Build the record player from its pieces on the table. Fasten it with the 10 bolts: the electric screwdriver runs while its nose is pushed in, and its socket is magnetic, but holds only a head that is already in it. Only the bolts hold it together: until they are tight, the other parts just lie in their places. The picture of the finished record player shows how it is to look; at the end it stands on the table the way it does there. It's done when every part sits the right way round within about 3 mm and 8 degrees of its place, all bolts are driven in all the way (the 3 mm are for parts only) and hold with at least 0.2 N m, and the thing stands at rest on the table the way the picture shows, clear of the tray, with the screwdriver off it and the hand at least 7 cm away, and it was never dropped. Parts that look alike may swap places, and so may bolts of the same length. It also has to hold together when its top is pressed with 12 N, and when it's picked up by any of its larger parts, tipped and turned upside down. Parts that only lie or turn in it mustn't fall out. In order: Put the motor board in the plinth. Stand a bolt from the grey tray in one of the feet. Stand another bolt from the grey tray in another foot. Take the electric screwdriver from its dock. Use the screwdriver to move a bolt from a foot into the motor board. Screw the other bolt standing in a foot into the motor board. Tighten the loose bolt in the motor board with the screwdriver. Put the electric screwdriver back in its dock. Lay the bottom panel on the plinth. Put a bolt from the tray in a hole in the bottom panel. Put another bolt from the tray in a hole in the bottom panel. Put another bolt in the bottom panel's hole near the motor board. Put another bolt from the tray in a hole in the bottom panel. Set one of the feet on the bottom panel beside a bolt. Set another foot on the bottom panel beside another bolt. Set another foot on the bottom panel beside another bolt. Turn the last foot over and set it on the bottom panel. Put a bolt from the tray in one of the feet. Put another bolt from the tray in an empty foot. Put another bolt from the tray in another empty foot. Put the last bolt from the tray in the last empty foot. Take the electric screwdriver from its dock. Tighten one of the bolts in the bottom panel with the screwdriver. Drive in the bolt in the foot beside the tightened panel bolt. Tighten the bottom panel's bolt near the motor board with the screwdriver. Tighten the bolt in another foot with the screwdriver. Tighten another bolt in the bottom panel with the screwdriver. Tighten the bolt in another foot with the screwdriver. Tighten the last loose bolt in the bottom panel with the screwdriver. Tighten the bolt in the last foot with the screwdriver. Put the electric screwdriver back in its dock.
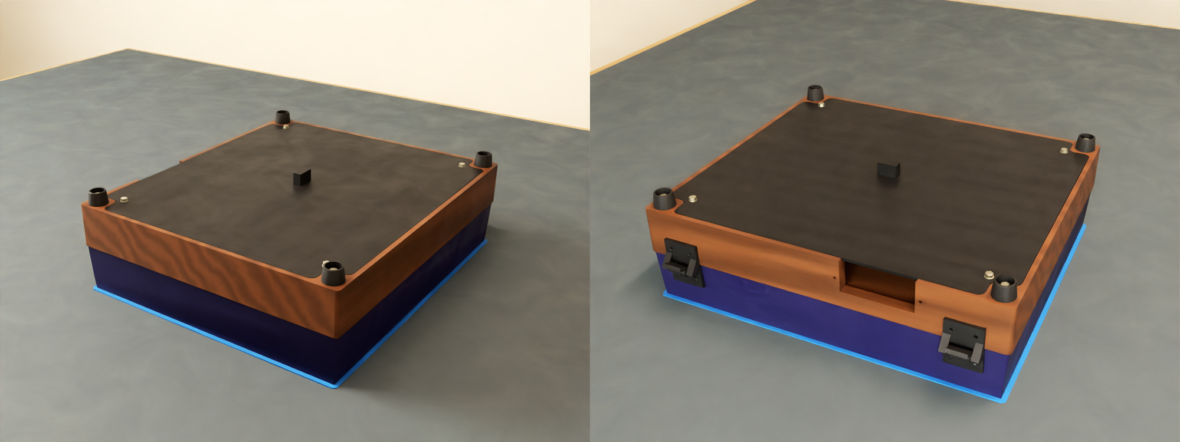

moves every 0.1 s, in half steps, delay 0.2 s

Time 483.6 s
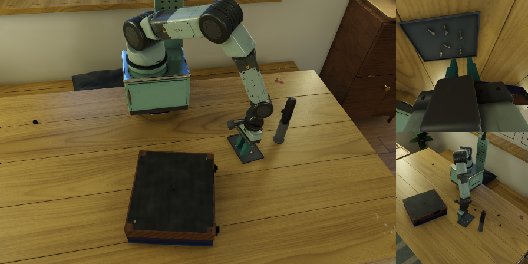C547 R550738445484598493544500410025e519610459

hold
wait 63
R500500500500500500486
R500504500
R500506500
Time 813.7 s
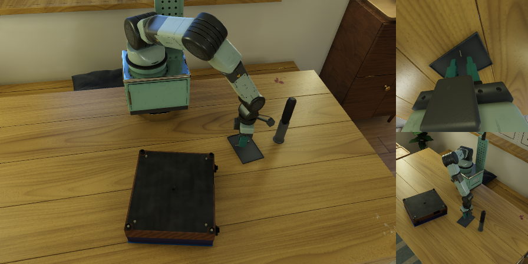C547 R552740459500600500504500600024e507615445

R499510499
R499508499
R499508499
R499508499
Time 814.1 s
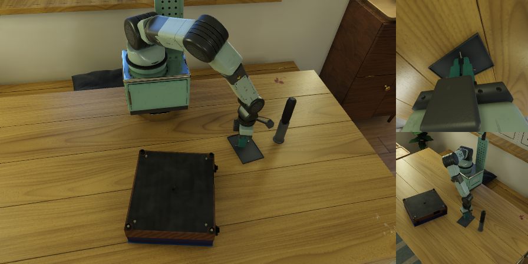C547 R552742458500600500505500600010e507616445

R499508501
hold
R500504500
R501504499
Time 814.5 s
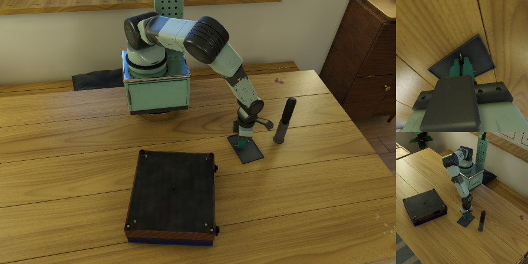C547 R552744458500600500505500600010e508617445

R501506499
hold
R500500500
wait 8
R500500500500500500490
hold
hold
hold
hold
hold
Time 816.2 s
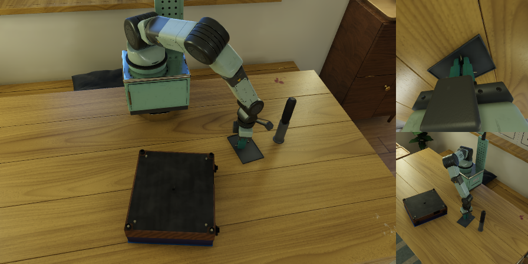C547 R552744458500600500505500600010e508618445

hold
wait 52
R500486500
R499466499
R499440499
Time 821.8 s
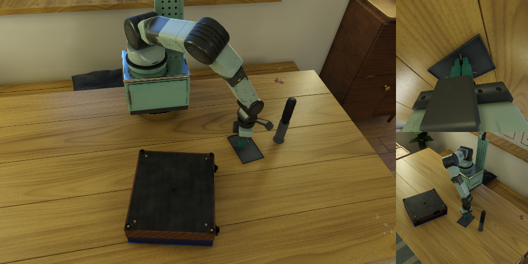C547 R552744458500600500505500600006e508618445

R497422497500502500500
R496408493499514490500
R491406484498532480500
R487426477495544473500
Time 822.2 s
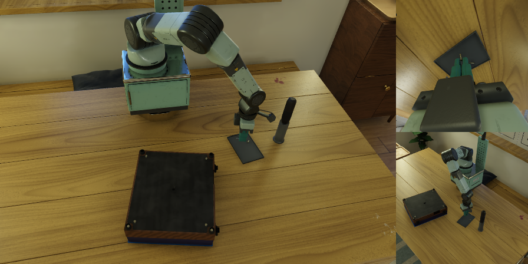C547 R552731458501600500506500600006e503610445

R489454472492548470500
R489476475492544473500
R491488481494534481500
R491494487494526487500e516480539
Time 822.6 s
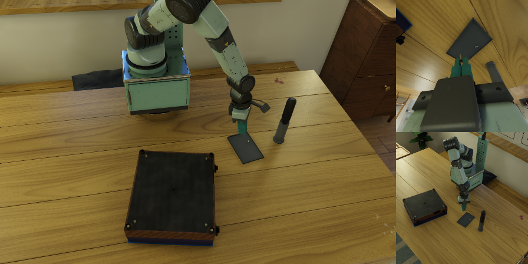C547 R549718453520598492536500593006e495592454

R491496487494522490500
R492496485492522488500
R491496484491526487500
R487494477486538481500
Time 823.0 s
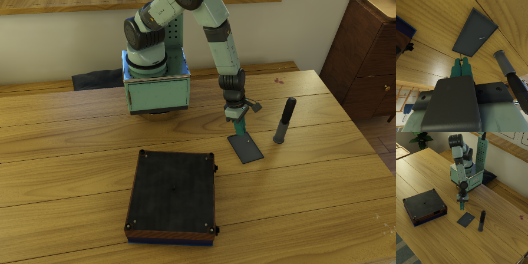C547 R547716450526595484552500585006e498586462

R482492468479550476500
R481490463473554473500
R475490463470556476500
R472490463469556480500e537530497
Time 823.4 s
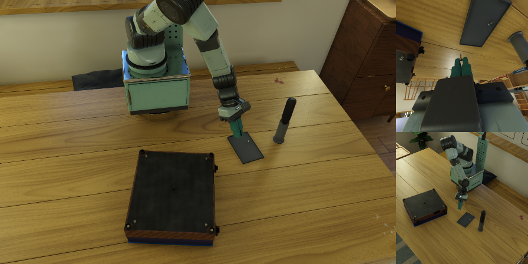C547 R544715445532588464574501567006e490591451

R471490464467556484500
R467490465465558488500
R464490468465556491500
R463488471463556495500
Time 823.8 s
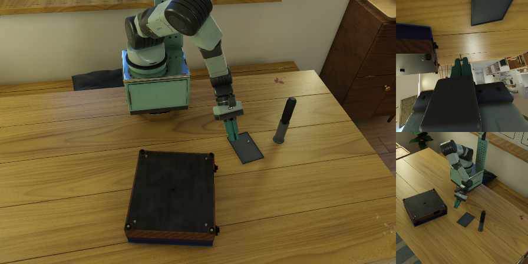C547 R539713437523573435594500533006e495598448

R462488472465558499500
R459488472463558503500
R456488475463556506500
R457486479464556511500
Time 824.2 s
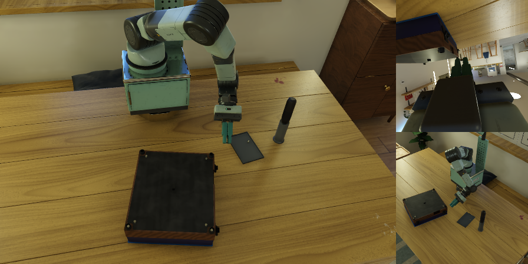C547 R531710431495553416600500494006e507606451

R458488483467556514500e546548518
R461490486469554514500e549540531
R467498489474546513500e550534538
R475512493481534512500e543536537
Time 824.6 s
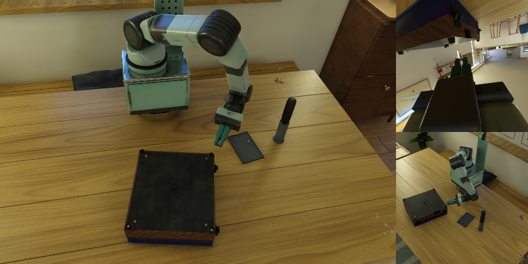C547 R522708427458530415590501456006e517616454

R485524498488520508500e537536529
R493530498496510504500e528530526
R497526500
R500516500
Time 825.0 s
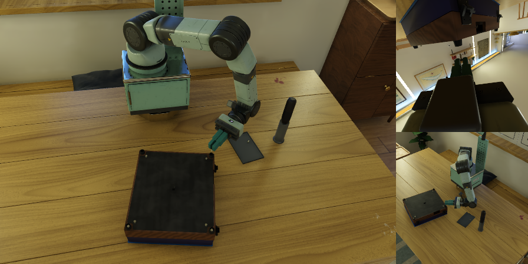C547 R518711426438516423578500438006e526624461

R500506500
hold
hold
hold
hold
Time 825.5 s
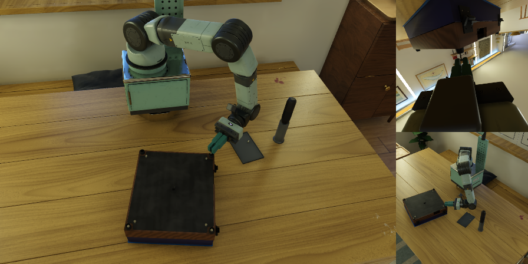C547 R518713426438516423578500437006e528627462

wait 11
R500502500
hold
R503504500
R503504500
hold
hold
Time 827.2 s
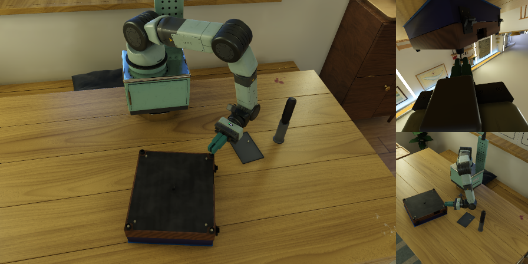C547 R518714426438516423578500437006e529627462

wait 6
R500502500
R501506501500500503500
R501506501
hold
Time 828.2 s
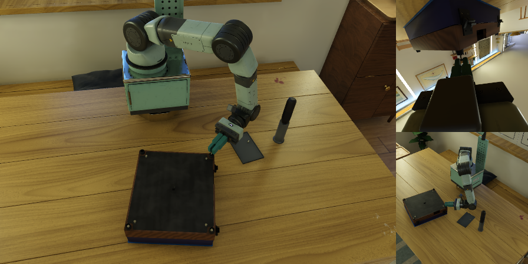C547 R518714426438516423578500437006e529628462

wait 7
R499502501
hold
R500504500
hold
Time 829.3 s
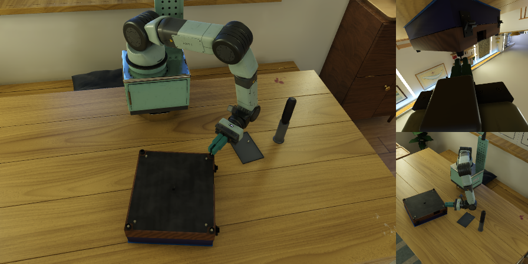C547 R518715426438516423578501437006e529629463

R500504500
hold
R500502500
hold
